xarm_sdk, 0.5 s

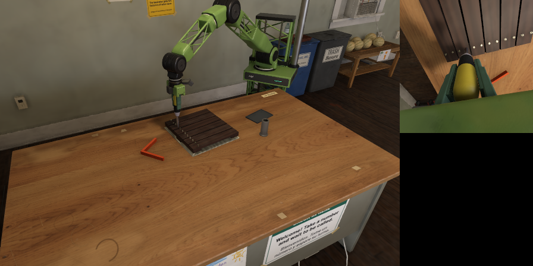R 1038 -210 166, 0 0 -100, 51 86 0, 33. Base. Camera 2145 478 876, -74 -37 -56, -44 90 -1
arm.set_servo_cartesian([1038.1, -210.4, 166.2, -179.9, 0.2, 149.2])
arm.set_gripper_position(270)
base.move(0.0, 0.0, 0.0)

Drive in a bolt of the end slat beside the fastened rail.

arm.set_servo_cartesian([1037.8, -211.3, 160.9, -179.7, 0.3, 149.2])
arm.set_gripper_position(2)
